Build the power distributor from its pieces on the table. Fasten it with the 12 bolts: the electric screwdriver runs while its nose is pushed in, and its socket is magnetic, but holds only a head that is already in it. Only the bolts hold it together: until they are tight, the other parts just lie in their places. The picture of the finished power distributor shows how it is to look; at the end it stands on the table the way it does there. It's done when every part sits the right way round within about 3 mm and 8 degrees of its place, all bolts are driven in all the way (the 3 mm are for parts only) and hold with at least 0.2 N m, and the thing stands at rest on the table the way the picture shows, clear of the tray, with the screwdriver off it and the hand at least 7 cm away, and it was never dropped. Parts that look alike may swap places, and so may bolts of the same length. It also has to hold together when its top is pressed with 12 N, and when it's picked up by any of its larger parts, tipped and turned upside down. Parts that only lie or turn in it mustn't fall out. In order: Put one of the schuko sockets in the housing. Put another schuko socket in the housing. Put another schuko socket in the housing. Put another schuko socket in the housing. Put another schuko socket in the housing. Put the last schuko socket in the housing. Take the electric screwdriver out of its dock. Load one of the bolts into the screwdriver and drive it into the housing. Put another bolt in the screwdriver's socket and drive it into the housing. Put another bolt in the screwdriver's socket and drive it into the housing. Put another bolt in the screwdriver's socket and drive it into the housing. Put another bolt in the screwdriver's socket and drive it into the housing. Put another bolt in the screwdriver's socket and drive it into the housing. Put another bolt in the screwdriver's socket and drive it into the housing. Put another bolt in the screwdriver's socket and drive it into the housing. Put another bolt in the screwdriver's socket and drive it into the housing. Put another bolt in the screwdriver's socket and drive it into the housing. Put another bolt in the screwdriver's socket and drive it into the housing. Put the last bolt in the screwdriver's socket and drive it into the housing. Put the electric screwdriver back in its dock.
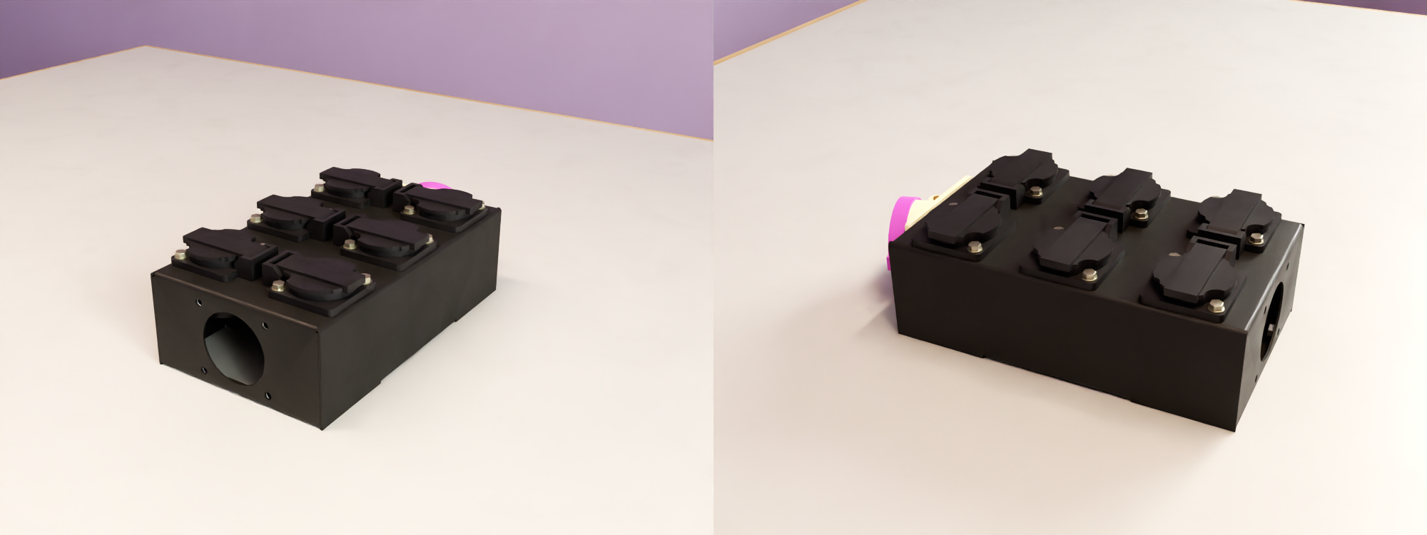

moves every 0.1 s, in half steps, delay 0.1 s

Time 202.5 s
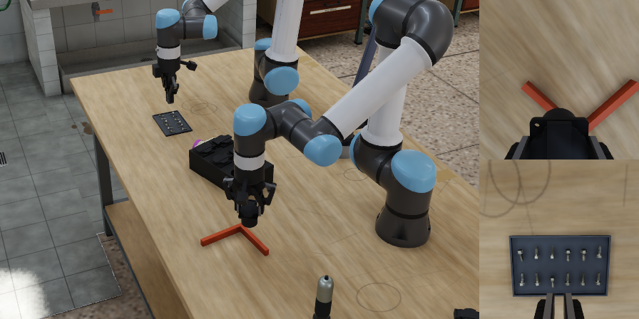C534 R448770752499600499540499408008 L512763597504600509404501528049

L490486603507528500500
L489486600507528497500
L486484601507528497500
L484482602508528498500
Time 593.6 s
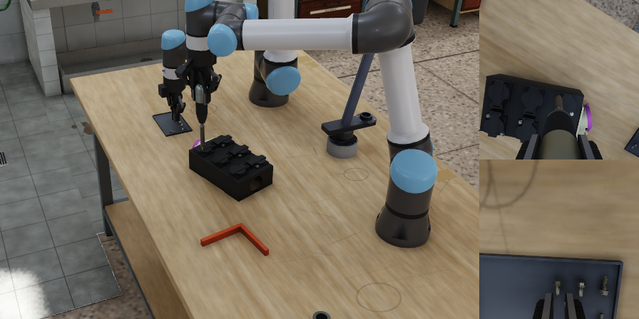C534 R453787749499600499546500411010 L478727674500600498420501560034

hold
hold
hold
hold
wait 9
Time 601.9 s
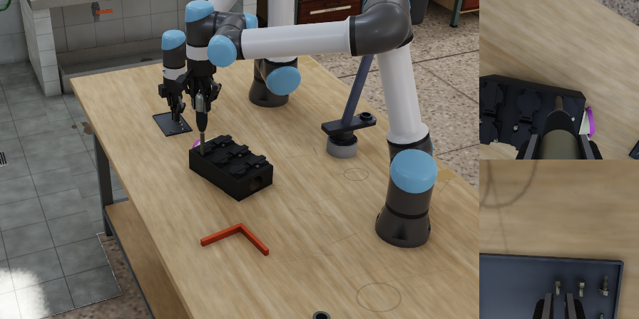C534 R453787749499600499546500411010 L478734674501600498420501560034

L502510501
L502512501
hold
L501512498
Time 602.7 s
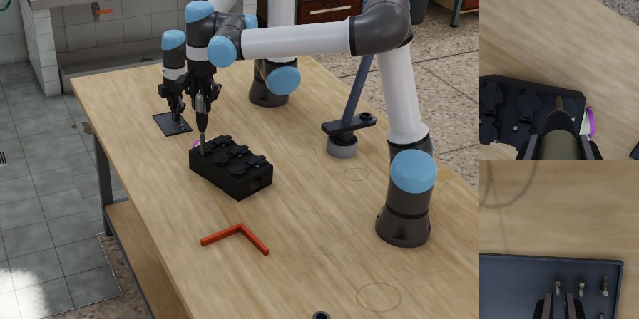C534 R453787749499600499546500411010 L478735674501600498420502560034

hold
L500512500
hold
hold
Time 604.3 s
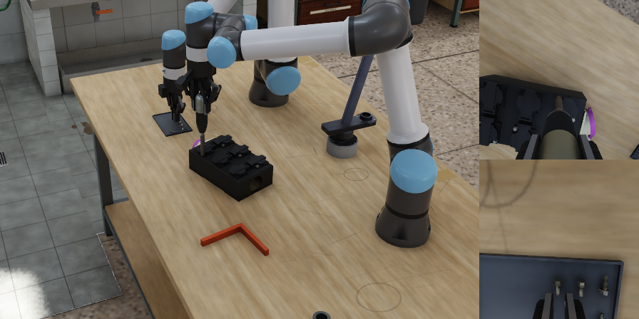C534 R453787749499600499546500411010 L478735674501600498420502560034

hold
hold
L501512498
hold
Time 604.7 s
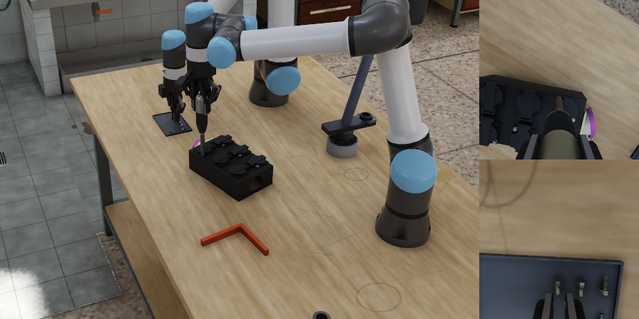C534 R453787749499600499546500411010 L478736674501600498420502560034

hold
hold
hold
hold
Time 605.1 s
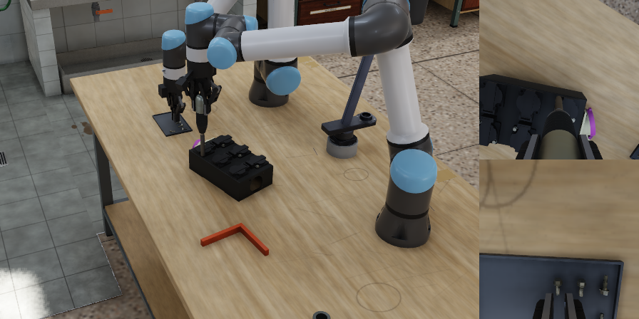C534 R453787749499600499546500411010 L478736674501600498420502560034

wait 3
L500508500
L500504500
L502492501
L502474501
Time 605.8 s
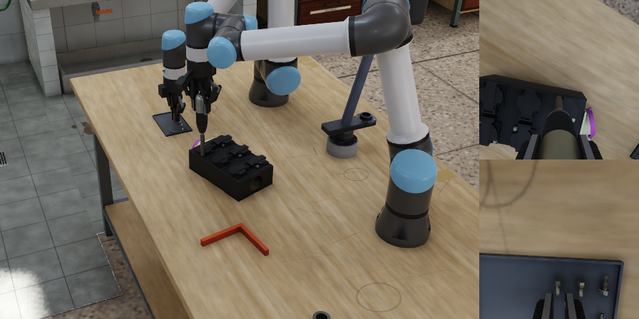C534 R453787749499600499546500411010 L478734674501600498420502560034

L507460512
L516448534500496500500
L525456560500492500500
L534468580500490500500
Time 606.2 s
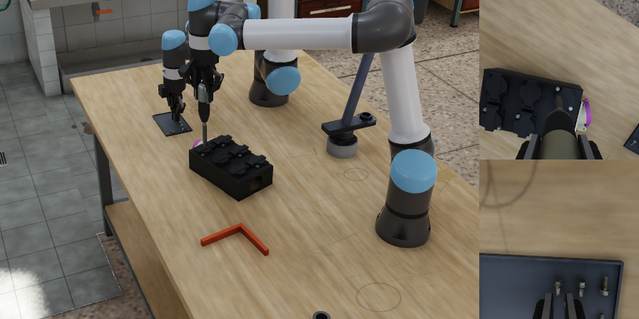C534 R453787749499600499546500411010 L482726681500600498418501557034

L537480586500490500500
L539482590500490500500
L539482590500488500500
L540482588501488498500
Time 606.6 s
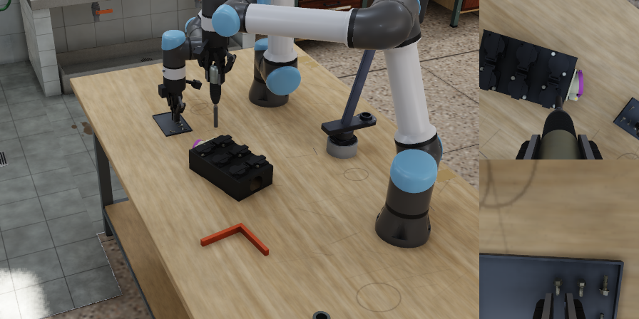C534 R453787749499600499546500411010 L490722701500600497413502550034

L535484578503492499500
L527488558502494501500
L514492533500496500500
L505494515
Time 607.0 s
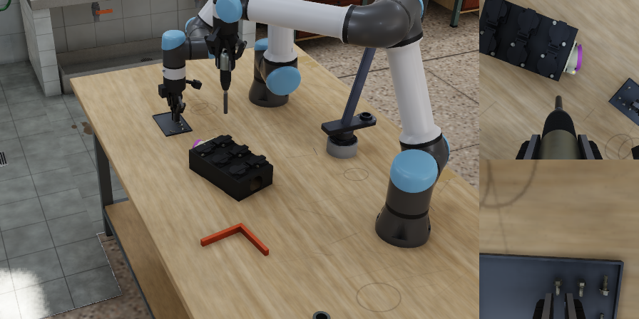C534 R453787749499600499546500411010 L496719714500600498411501546034

hold
hold
hold
hold
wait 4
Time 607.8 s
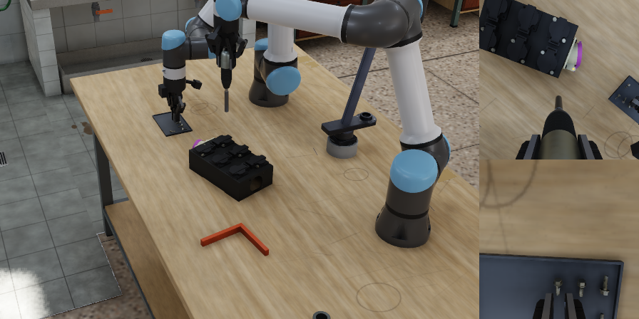C534 R453787749499600499546500411010 L496719714500600498411501546034

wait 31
R499504502500504500500
R499508502500508500500
R499510502
R499510502
R500508500
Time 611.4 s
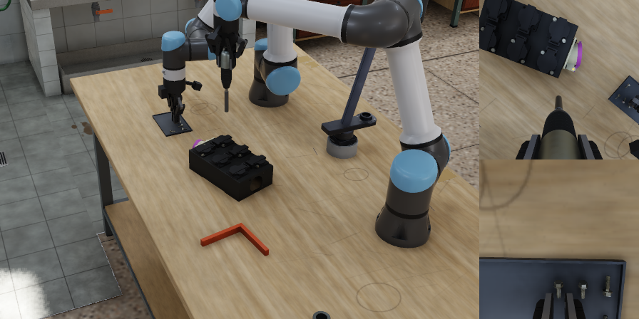C534 R453789750499600499542500409010 L496719714500600498411501545034

R500508500
R500508500
R500508500
R500506500
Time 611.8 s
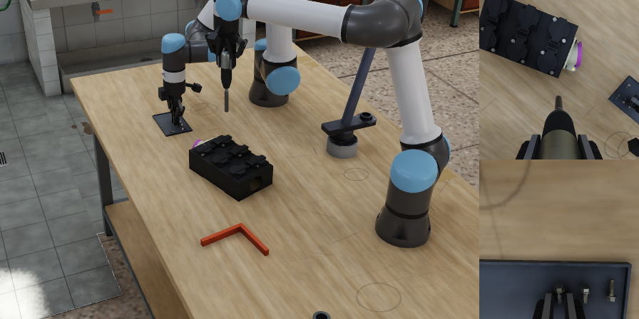C534 R453791750499600499542500409010 L496719714500600498411501545034

R500500500
hold
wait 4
R500500500500500500490
hold
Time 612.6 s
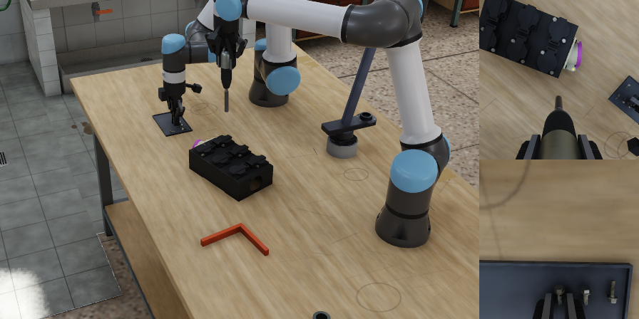C534 R453791750499600499542500409010 L496719714500600498411501545034

hold
hold
hold
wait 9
R500490500
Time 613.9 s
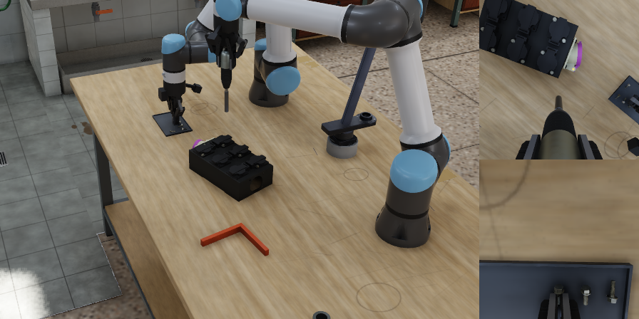C534 R453791750499600499542500409003 L496719714500600498411501545034

R498476499
R504466493498502492500
R520464484495506478500
R529466478494510470500
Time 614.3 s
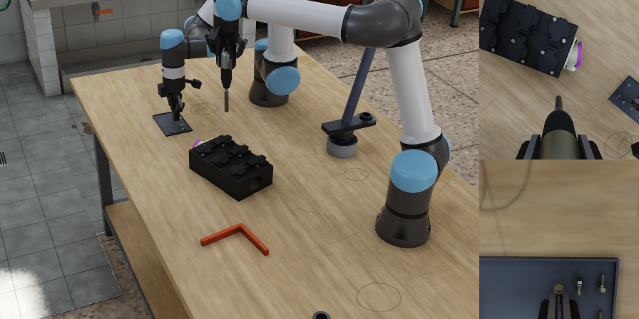C534 R454784748506600498540495409003 L496719714501600498411502545034

R531478475492512464500
R531486475494512462500
R531490475494512462500
R531490475494514462500
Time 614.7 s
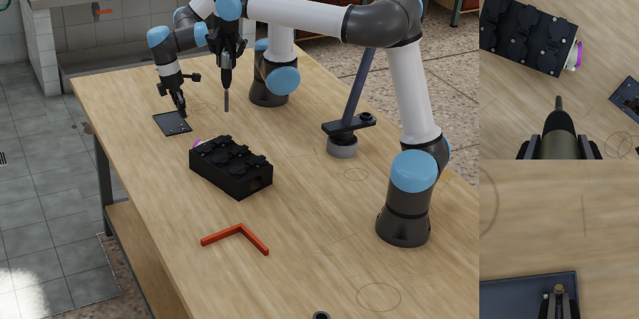C534 R461780743531595492529482406003 L496719714500600498411501546034

R530490476495516463500
R529490478497516465500
R529490478495516463500
R529490478498516463500
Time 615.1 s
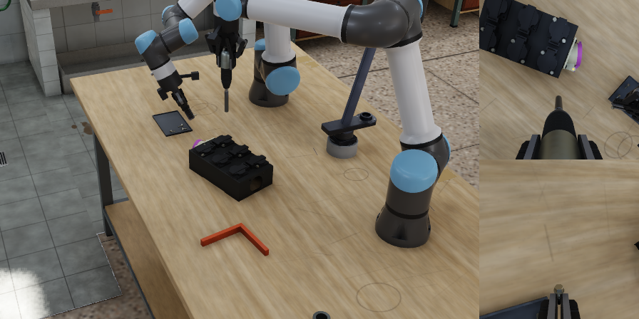C534 R468778738553583484512474404003 L496719714500600498411501545034

R527490477500516464500
R528490475500516464500
R529490474500516464500
R526490474500516464500
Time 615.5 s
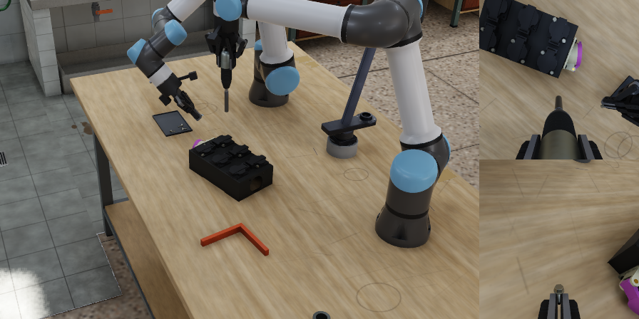C534 R474776732570568477494474404003 L496719714500600498411501545034

R528490475501518465500
R525488476501518465500
R524488475504516464500
R525490476504516464500
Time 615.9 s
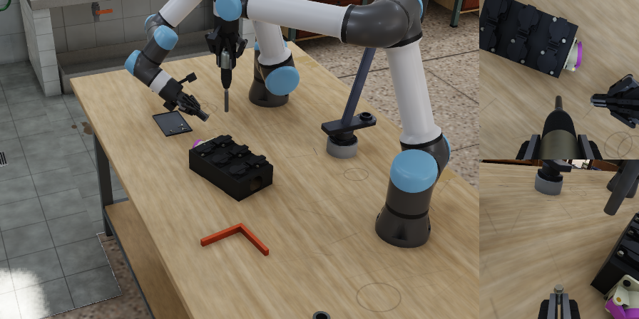C534 R479773727582549469476480405003 L496719714500600498411501545034

R527490477506516466500
R528488475506518466500
R531484475506518466500
R536484474505514470500
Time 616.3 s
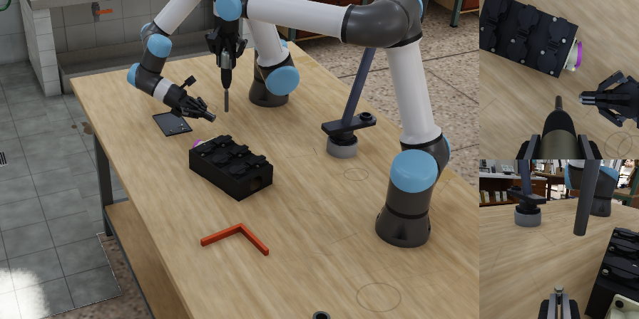C534 R486770722587528460460492409003 L496719714500600498411501545034

R542482472505510477500
R540484479503506488500
R529488485
R517492492
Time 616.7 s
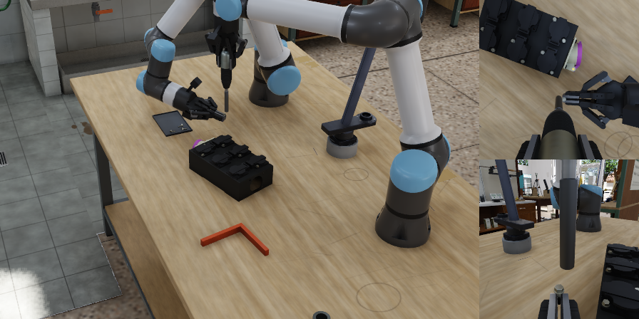C534 R494767717588520456455499411003 L496719714501600498411502545034

R506496499500500500500
hold
hold
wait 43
L501500503500498500500
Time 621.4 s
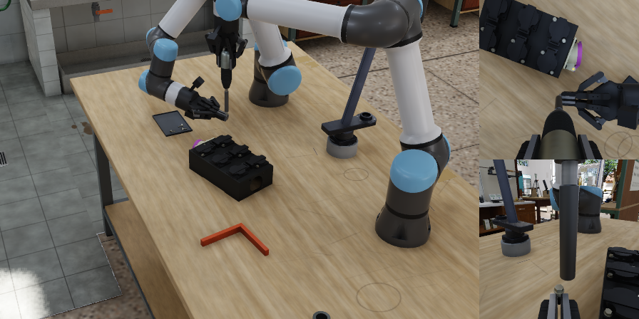C534 R495767717588520456455499411003 L496719714500600498411501546034

L502502508500494500500
L502504511500490500500
L500504507500488500500
L501506503500490500500
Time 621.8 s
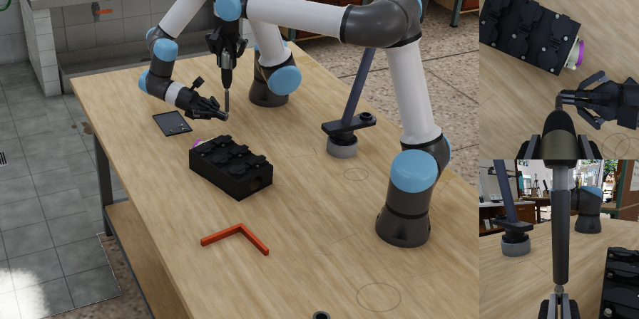C534 R495767717588520456455499411003 L496720716501600498408502540034

L500504500
L500504500
hold
L500502500
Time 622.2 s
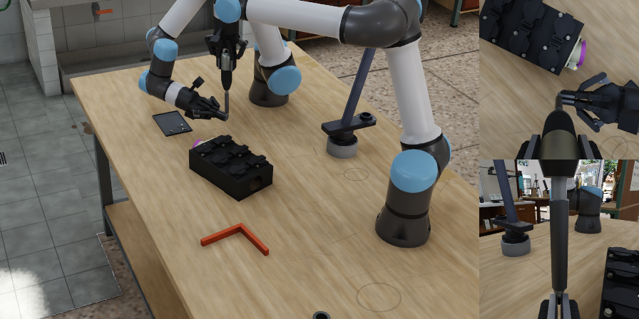C534 R495767717588520456455499411003 L496722716501600498407502538034

L501502498
L501504498500502500500
R500498500 L500502500500506500500
hold
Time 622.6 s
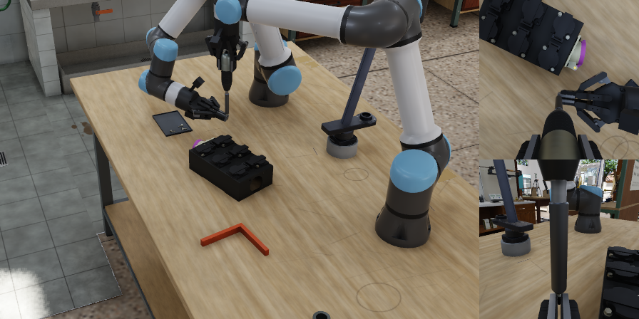C534 R495767717588520456455499411003 L496722716501600498408501540034

L500498500500492500500
L500500500500482500500
hold
hold
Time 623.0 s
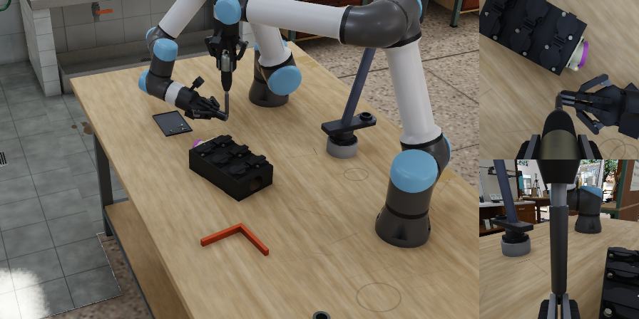C534 R495767717588520456455499411003 L496722716501600498406502533034

hold
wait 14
R500500500501500498514
R500500500501500498504
L500498500
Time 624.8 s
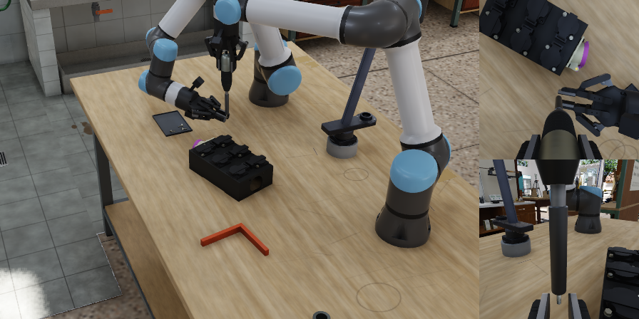C534 R495767717588520456455500411007 L496723716501600498406502533034

hold
hold
hold
hold
hold
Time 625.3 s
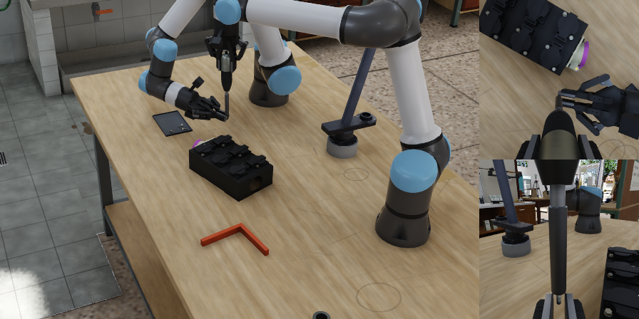C534 R495767717588520456455500411010 L496722716501600498406502533034

hold
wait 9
R497500501 L500496500
R486504507 L500490500
R471508515498500503500 L499486490
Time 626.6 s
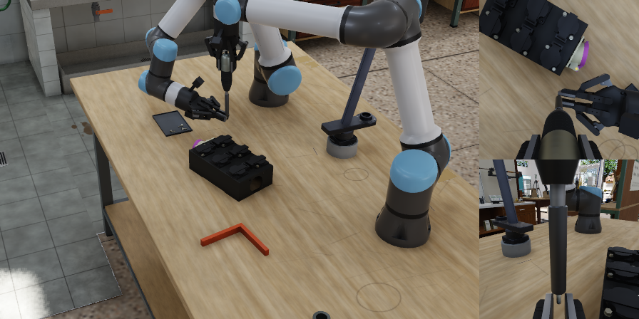C534 R494767717588520456455500411010 L496722716501600498406502533034

R462510521497494512500 L497488465500506500500
R458512525496488521500 L496494437500512500500
R465512525494484527500 L494500422502516501500
R472510520494484532500 L494502417501518503500
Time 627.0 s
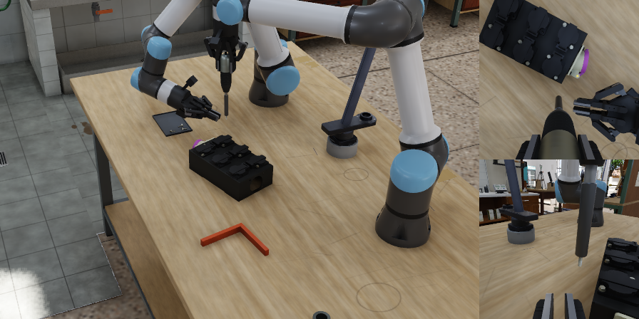C534 R486769722587528460461493408010 L496720706501600498408501538034

R475510520494482534500 L491504411499520502500
R474512521494482534500 L493506409499520502500
R475510520496482536500 L491508411500518500500
R476508518497484534500 L492508418499516502500
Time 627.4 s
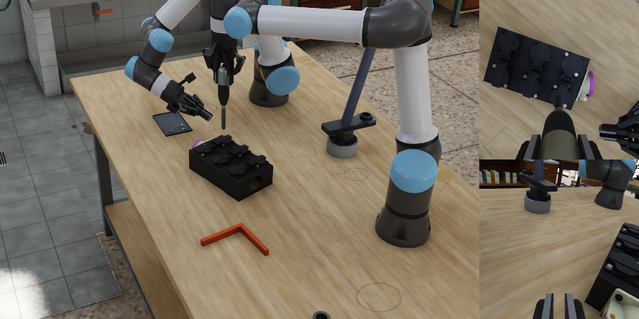C534 R480772726582548469476480405010 L494722687499600499414500552034

R476508518497484534500 L492514428497516501500
R475508520497482534500 L495516446497512501500
R475508520499482535500 L497516472
R475510520501484534500 L501512491
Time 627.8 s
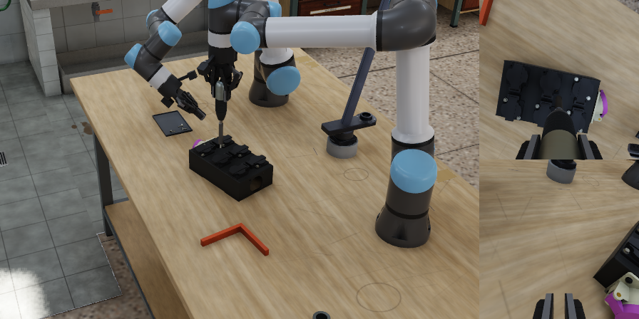C534 R474773731571567478495474404010 L492726673499600498420500560034

R474510519501484534500 L500506500
R472510517500484536500
R474508519501484534500
R472508520503484535500
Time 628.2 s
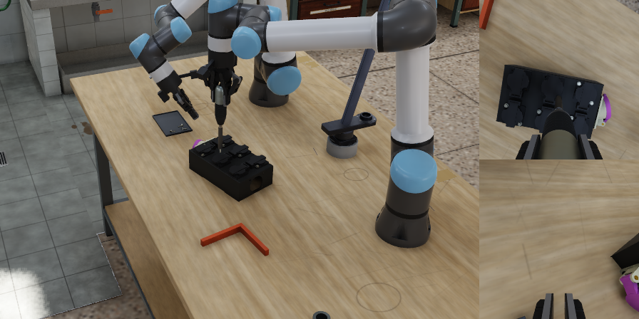C534 R468776735554583485513475404010 L492727672498600498420500560034

R472508520503484535500
R472508520505486537500
R472510520505486537500
R472510520505488537500
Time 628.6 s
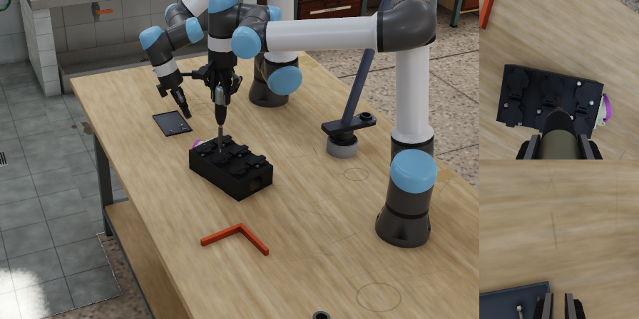C534 R462777739532595493529483406010 L492727672498600498420500560034

R472514520505488537500
R474520519506488535500
R477532516506490530500
R484538513504494524500
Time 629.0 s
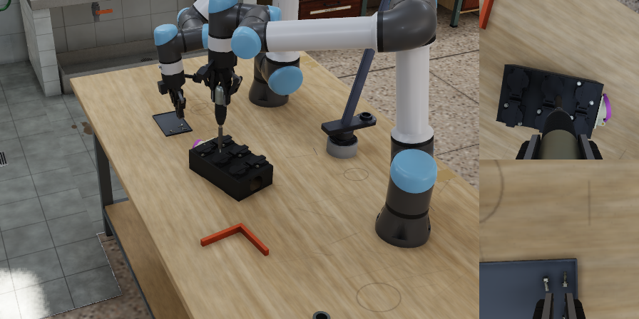C534 R456781743507600498540495409010 L492727672498600498420500560034

R493532507501498513500
R499522502
hold
hold
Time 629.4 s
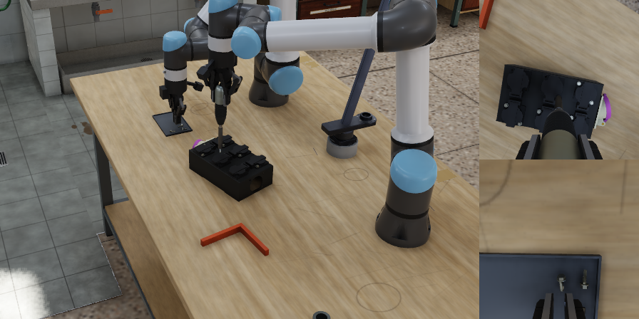C534 R455787745499600499542499409010 L492727673498600498420500560034

R500500500
hold
hold
hold
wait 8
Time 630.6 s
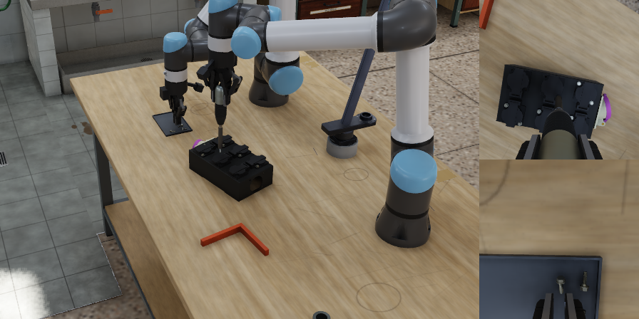C534 R455787745499600499542499409010 L492727672498600498420500560034

hold
hold
hold
hold
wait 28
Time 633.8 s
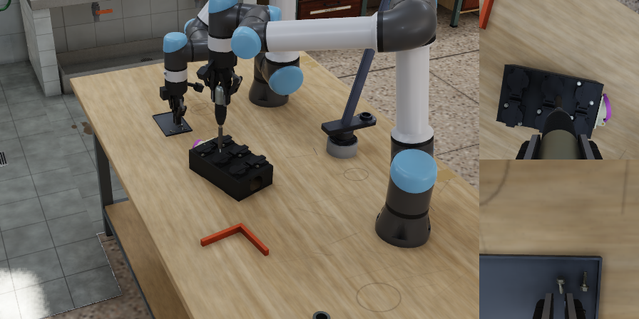C534 R455787745499600499542499409010 L492727672498600498420500560034

hold
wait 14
L502502504
L504506505
L502510504
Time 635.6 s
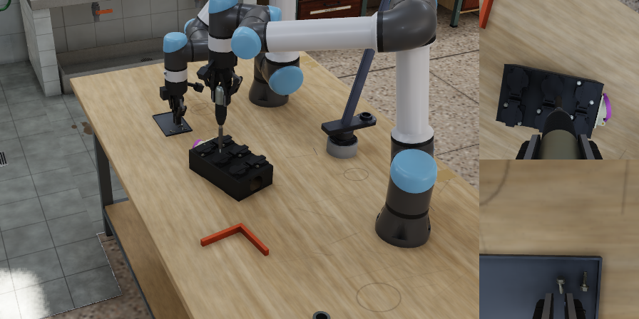C534 R455787745499600499542499409010 L493728673498600498420500560034

L500510500
L500510500
L500508500
L500506500
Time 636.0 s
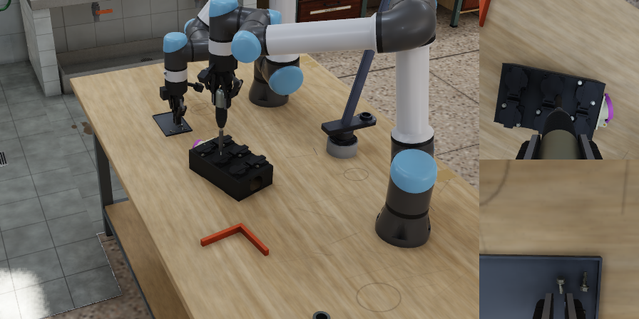C534 R455787745499600499542499409010 L493731673498600498420500560034

L500506500
L500504500
L500502500
L500500500
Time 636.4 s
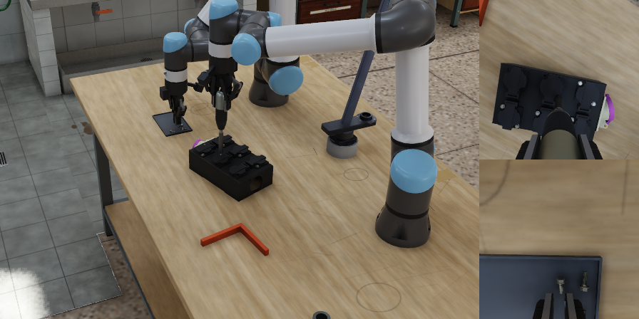C534 R455787745499600499542499409010 L493732673498600498420500560034

hold
hold
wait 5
L500502500
L500508500
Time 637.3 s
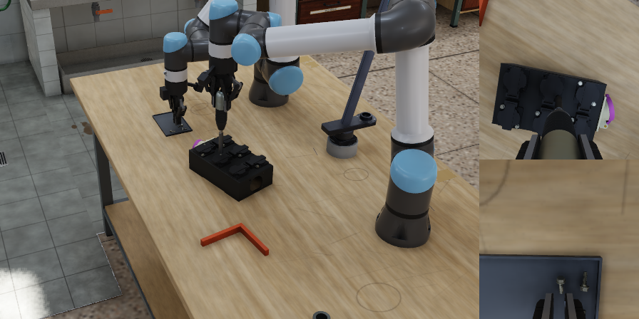C534 R455787745499600499542499409010 L493732673498600498420500560034

L500512500
L500512500
L500514500
hold
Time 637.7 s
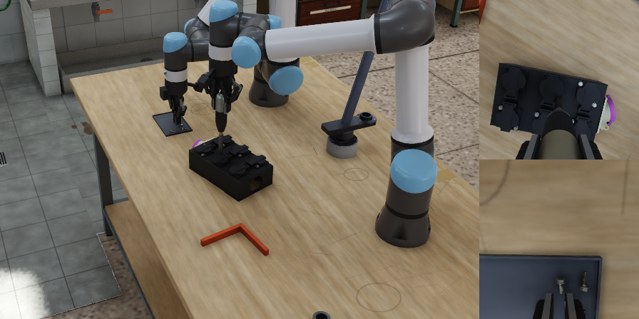C534 R455787745499600499542499409010 L493734673498600498420500560034

hold
hold
L500510500
L500512500
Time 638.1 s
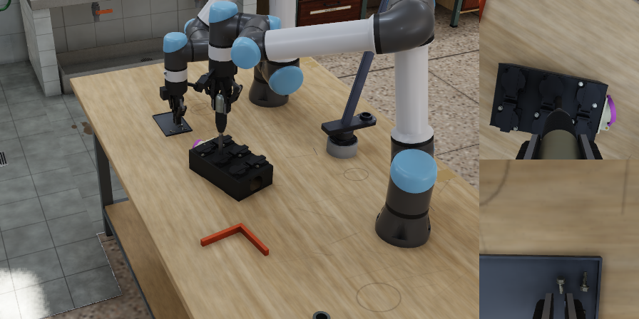C534 R455787745499600499542499409010 L493734673498600498420500560034

hold
hold
hold
L501512498
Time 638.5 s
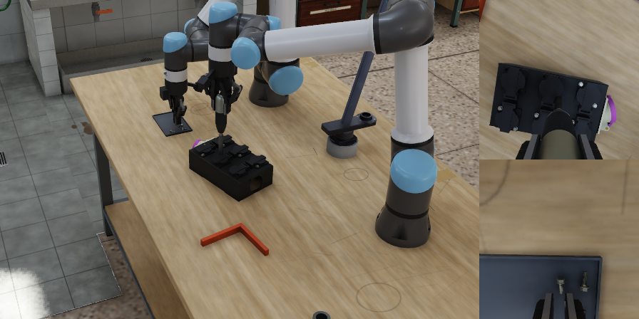C534 R455787745499600499542499409010 L493735673499600498420500560034

hold
hold
hold
hold
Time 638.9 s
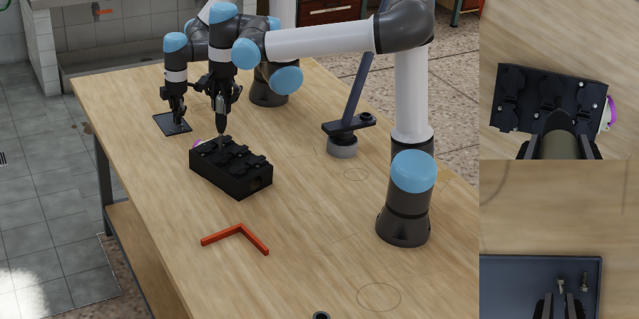C534 R455787745499600499542499409010 L493735673498600498420500560034

L502512501
hold
hold
hold
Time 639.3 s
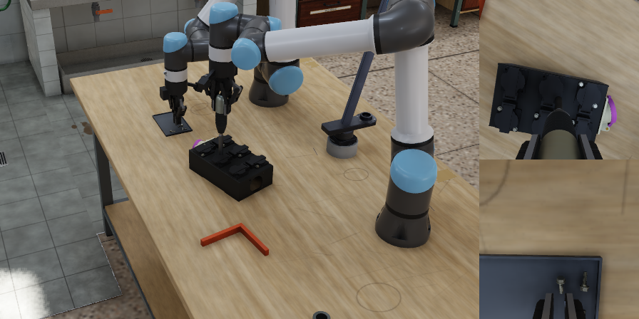C534 R455787745499600499542499409010 L493735673498600498420500560034

L500512500
hold
hold
hold
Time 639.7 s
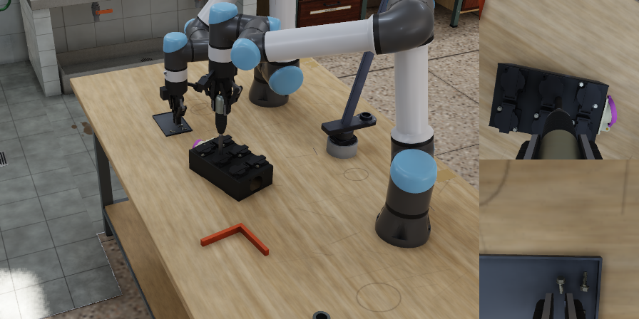C534 R455787745499600499542499409010 L493735673498600498420500560034

L501512498
hold
L500512500
hold
